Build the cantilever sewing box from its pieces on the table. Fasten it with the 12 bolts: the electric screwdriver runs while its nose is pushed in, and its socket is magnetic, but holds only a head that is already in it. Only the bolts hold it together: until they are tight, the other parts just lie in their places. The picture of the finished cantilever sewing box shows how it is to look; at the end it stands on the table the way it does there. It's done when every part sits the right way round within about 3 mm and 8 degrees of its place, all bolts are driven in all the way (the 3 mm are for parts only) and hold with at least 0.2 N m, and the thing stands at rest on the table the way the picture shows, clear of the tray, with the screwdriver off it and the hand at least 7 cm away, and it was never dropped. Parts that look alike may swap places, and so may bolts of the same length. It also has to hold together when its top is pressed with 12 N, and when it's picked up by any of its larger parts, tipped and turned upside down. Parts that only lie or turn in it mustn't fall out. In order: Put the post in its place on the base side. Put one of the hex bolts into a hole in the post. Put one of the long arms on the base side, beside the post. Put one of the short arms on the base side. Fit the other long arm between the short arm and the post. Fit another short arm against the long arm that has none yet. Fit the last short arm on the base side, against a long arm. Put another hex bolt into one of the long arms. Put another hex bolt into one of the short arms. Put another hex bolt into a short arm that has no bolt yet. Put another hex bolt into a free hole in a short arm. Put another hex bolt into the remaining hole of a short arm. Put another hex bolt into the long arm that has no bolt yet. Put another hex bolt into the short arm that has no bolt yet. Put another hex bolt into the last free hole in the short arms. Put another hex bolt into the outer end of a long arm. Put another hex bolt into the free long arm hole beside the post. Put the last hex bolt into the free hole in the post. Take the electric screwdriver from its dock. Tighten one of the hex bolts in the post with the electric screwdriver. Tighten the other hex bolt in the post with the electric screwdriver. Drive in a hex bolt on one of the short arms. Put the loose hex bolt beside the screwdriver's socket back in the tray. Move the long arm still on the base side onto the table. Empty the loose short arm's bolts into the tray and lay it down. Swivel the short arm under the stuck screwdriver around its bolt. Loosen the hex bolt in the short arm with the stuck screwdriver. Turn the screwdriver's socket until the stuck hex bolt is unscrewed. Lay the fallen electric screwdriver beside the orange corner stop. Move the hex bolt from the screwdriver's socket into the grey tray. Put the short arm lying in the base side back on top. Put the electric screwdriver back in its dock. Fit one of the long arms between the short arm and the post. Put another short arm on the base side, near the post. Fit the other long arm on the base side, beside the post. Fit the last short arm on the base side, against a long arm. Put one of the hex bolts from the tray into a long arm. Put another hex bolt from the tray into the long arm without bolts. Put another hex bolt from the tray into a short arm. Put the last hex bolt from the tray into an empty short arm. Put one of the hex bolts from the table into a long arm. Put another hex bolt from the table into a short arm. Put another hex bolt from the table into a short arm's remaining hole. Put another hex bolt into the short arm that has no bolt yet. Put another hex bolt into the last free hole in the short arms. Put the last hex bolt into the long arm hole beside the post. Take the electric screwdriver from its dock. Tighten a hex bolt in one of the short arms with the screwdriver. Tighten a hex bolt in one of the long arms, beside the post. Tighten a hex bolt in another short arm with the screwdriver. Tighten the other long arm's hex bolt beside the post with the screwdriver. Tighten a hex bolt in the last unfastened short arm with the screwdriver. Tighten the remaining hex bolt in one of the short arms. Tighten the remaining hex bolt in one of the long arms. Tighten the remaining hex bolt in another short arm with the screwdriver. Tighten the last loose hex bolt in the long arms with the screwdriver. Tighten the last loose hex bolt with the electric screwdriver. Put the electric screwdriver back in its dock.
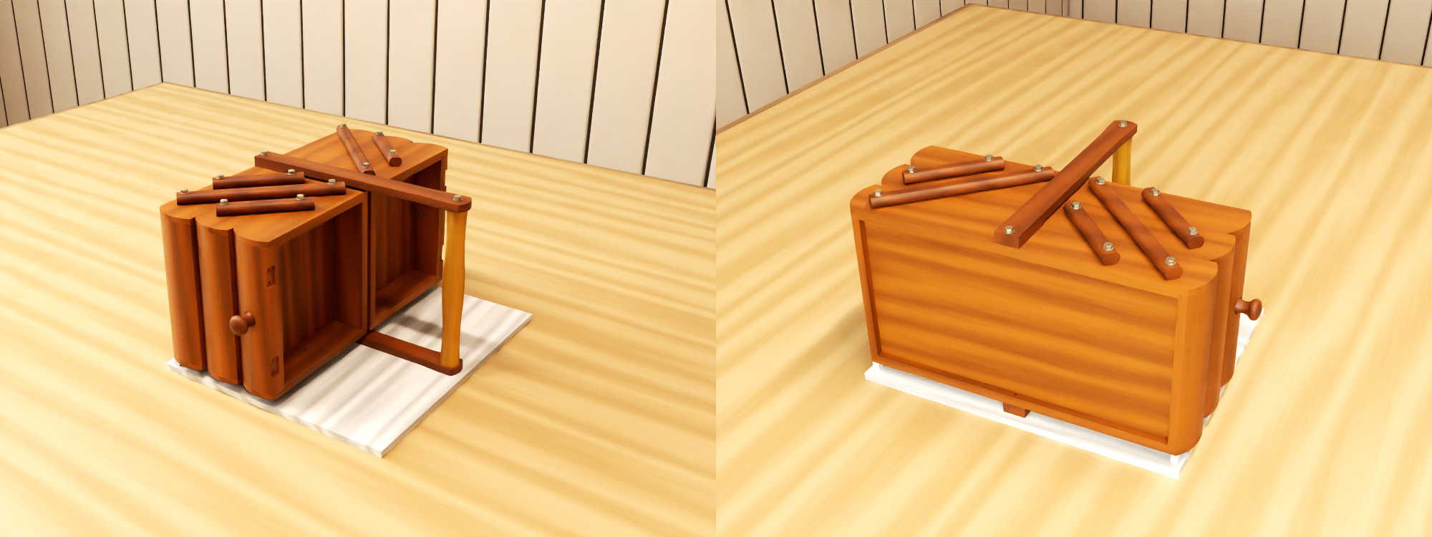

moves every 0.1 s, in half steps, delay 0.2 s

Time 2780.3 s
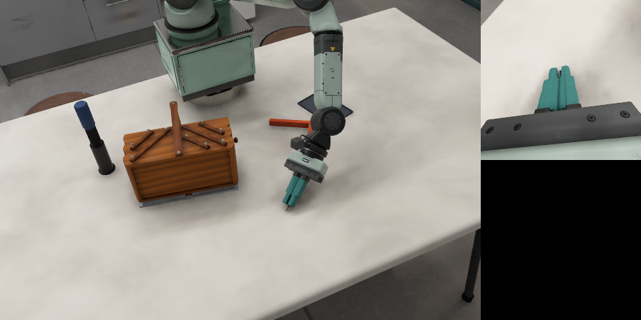C544 R512727440452557433419500558005e536636537

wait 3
R497504500501500499514
R497504500501500499508
hold
R497504500500500500500
hold
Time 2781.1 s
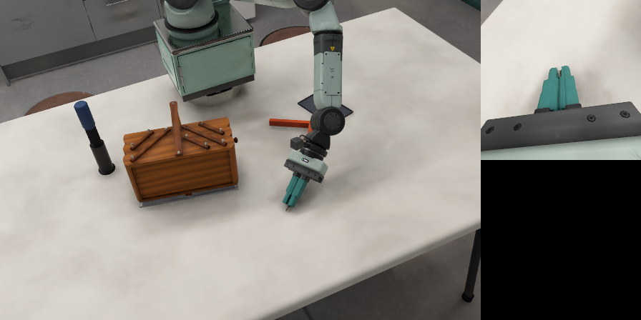C544 R513727440453557433418501558012e536635537

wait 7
R497490500
R497476500500500500516
R499472499500500500500
R500480500
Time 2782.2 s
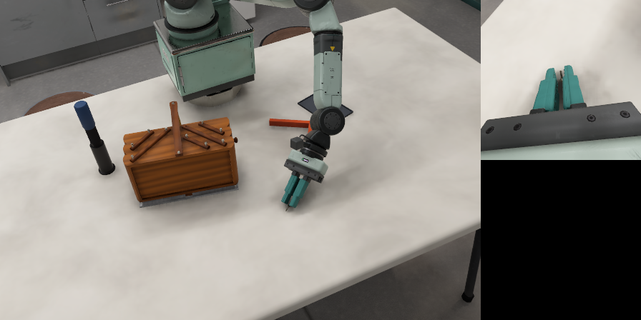C544 R512726440453557433419501558013e536633537

R500488500
hold
hold
hold
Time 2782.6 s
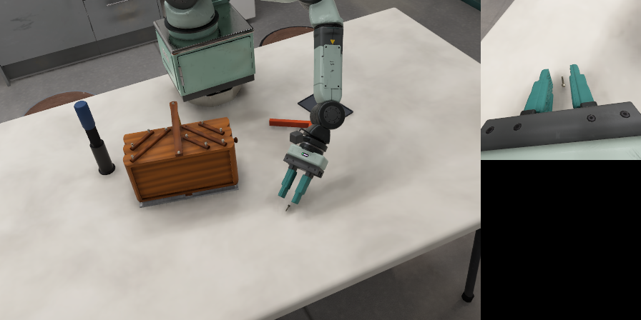C544 R512722440453557433419501558028e536631537

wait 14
R500502500500502500485
R500508500500506500500
R499514499500510500500
R499516499500510500500
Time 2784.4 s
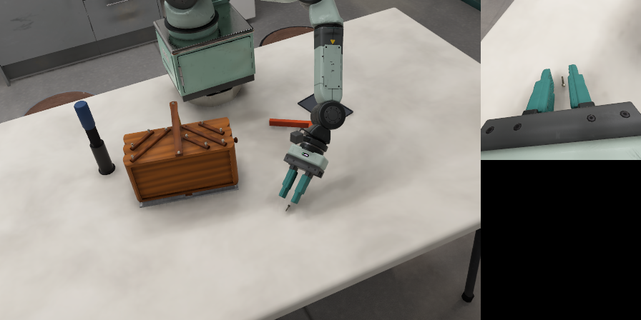C544 R512723440451557434420501560013e536631536

R499516499500506500500
R500514500
R500512500500502500500
R500510500
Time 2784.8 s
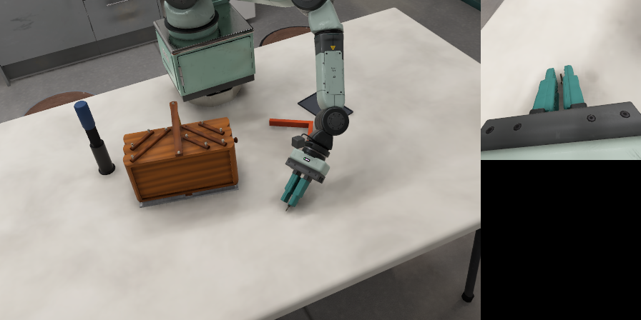C544 R512726440448557437423500563013e535634534

R500508500
hold
hold
hold
hold
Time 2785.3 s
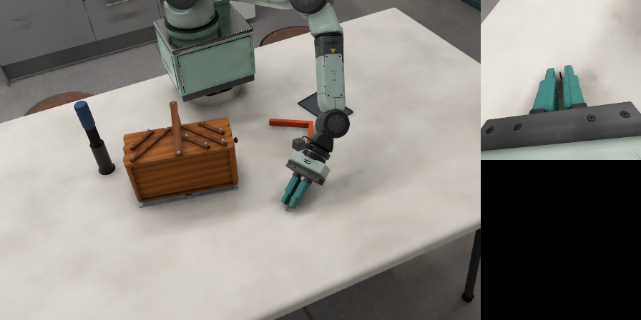C544 R512727440447557437423500564013e534635533

Re492488483
R500504500501500499487
hold
hold
hold
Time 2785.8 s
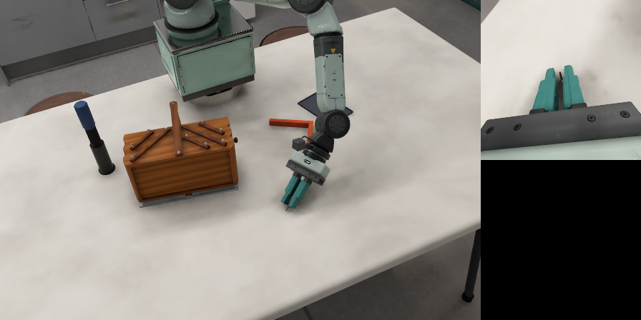C544 R512727440447557437423500564013e533633531

hold
R501504499500500500500
hold
hold
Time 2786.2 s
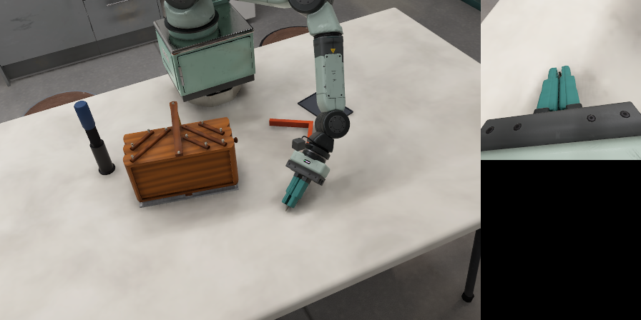C544 R512727440447557437423500564006e534633531

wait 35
R500498500
R500482500
R494462503503508497500
R480446516509530492500
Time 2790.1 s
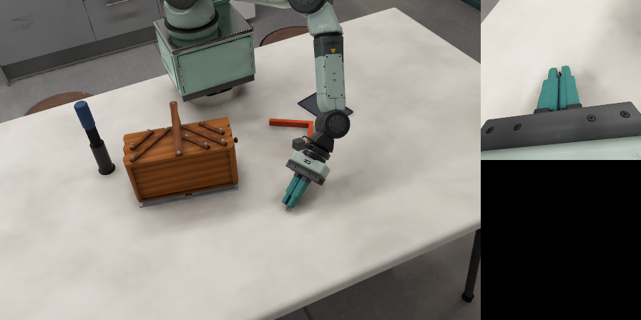C544 R512727440448557437423500564006e534632532

R466438529513548485500
R459434535515558481500
R458432537516562479500
R461432537515562478500
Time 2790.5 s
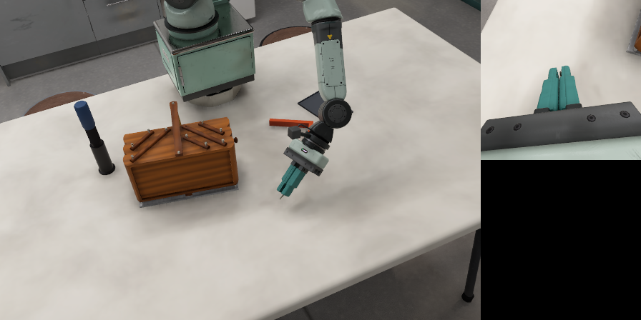C544 R507715444439566455442501581005e526614523

R462432538511564476500
R463432537508564476500
R463430534507564475500
R468432533502562473500e440432488
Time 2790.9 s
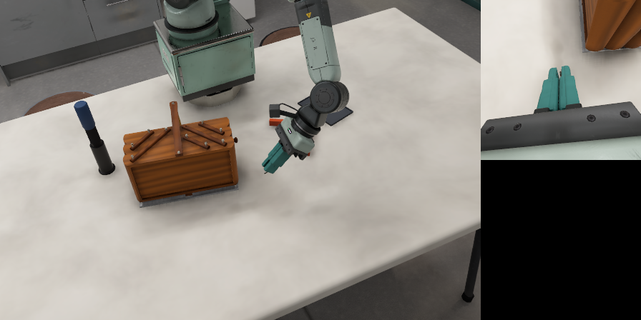C544 R498700452439579491484500599006e513597514

R471436533498562474500
R469442532497564476500
R469452529494562476500
R469462526491562476500
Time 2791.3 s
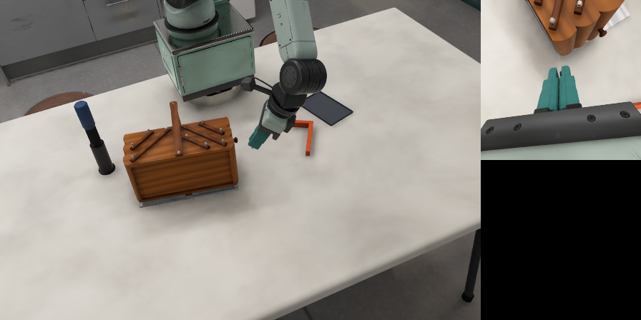C544 R491685459458589516531498595006e500582513

R468470524487562477500
R470480523487562480500
R470488520484562480500
R470494515481560482500
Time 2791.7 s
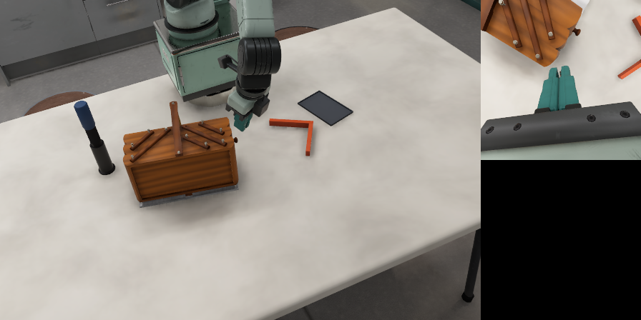C544 R485678465484596522570495571005e487570517

R469498510479560487500e469466529
R467498509478560491500
R464500509476560492500
R463500513475560493500
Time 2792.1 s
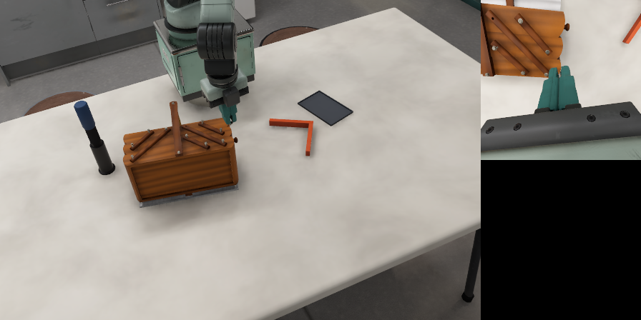C544 R477677467504599510594493532005e480562522

R460500516473562498500
R460500518474560502500
R457502521476560503500
R453504522476560506500
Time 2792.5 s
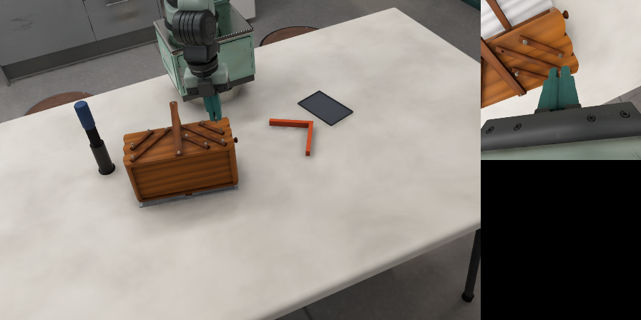C544 R469677470507599487599491487005e474555531

R453506522476558509500
R452508525476558512500
R455512525480554513500
R462514524485546514500
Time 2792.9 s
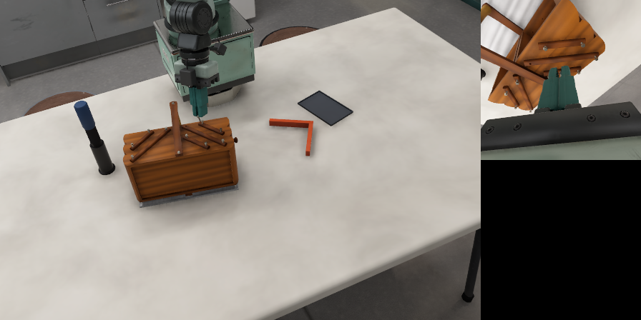C544 R459677475492595468584489447005e475553536

R473518517490534510500
R486522508494516505500
R496520504
R501512501
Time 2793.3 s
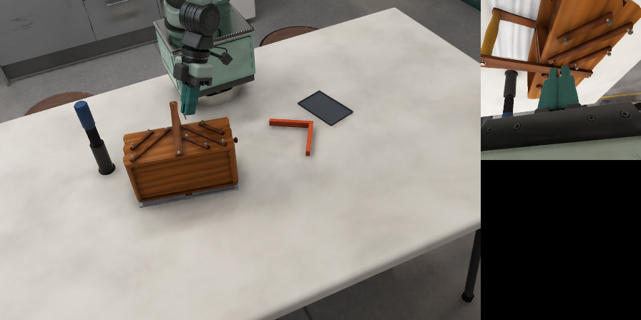C544 R451681480474590464565488425005e481556534

hold
hold
hold
hold
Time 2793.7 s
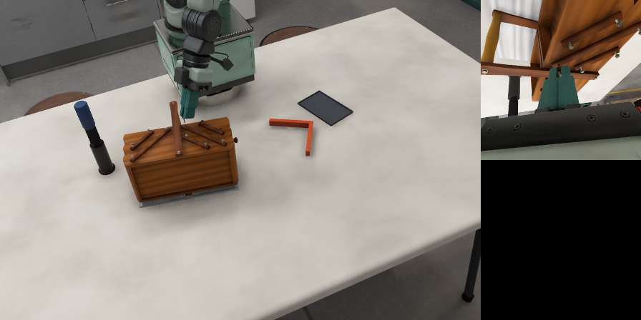C544 R451683480474589464565489425005e480556532

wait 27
R500504500501500501500
R500508500504500504500
R500510500504500507500
R500510500504500507500
R500508500
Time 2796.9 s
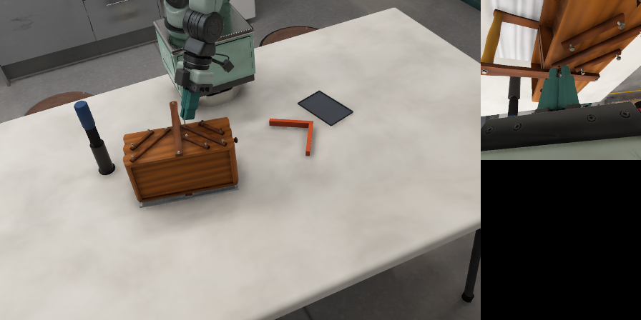C544 R451684480471589466565492424005e485559532

R500506500500500503500
R500506500
R500504500
R500504500
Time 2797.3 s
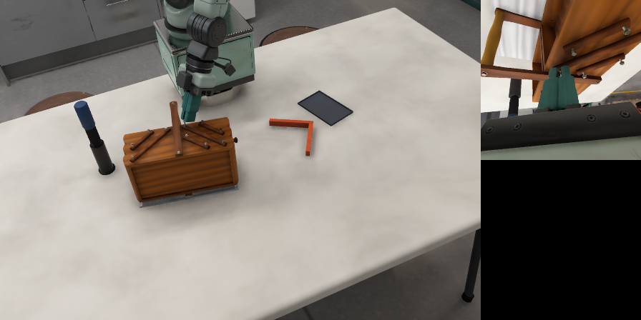C544 R451686480469589466565494424005e488561531

R500504500
R500500500
hold
hold
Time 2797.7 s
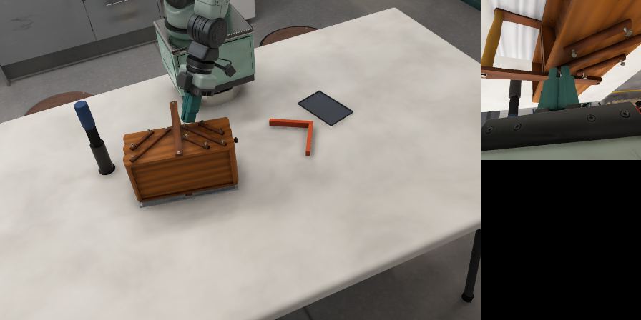C544 R451686480468589466565494424005e488561531

hold
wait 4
R501500501
hold
hold
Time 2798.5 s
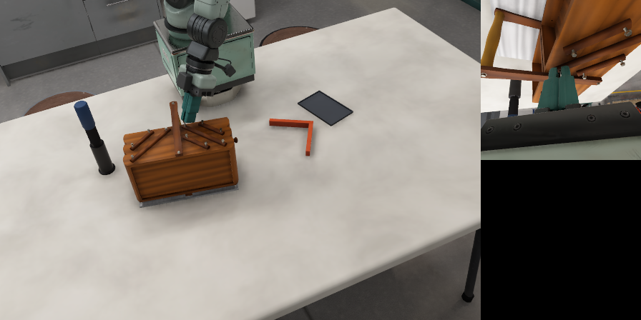C544 R451686480469589466565494424005e488561531

R500502500
hold
R501504501
hold
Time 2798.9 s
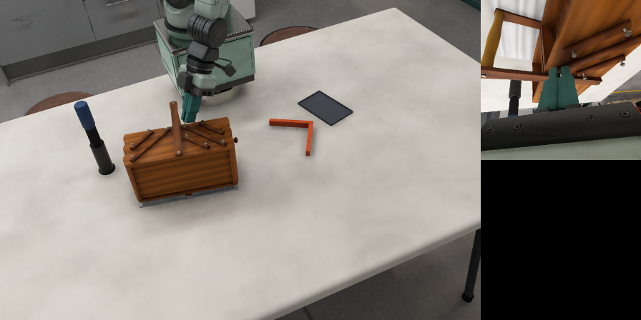C544 R451686480468589466565494424005e488561531

R500500500500500500500
hold
hold
hold
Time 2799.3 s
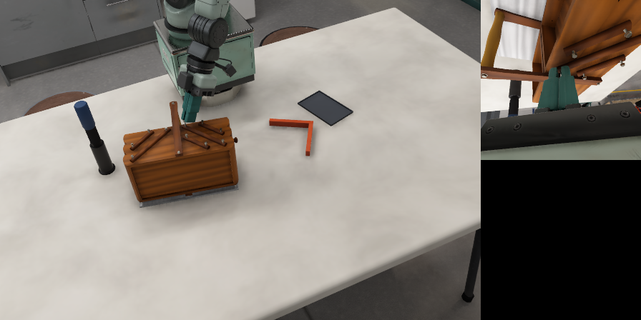C544 R451686480468588466565494424005e488561531

hold
hold
hold
hold
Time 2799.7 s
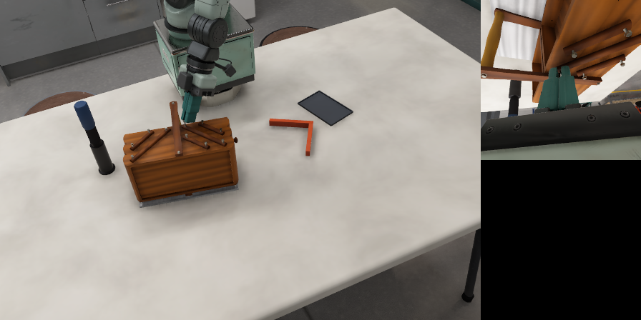C544 R451686480468588466565494424005e488561531

hold
R500502500
R500504500
R501506501
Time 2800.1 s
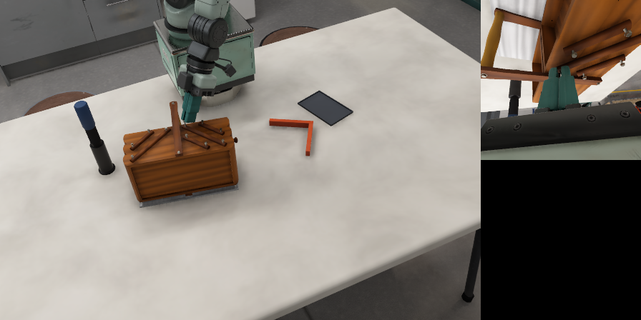C544 R451686480468588466565494424005e488561531

R500500500
hold
hold
hold
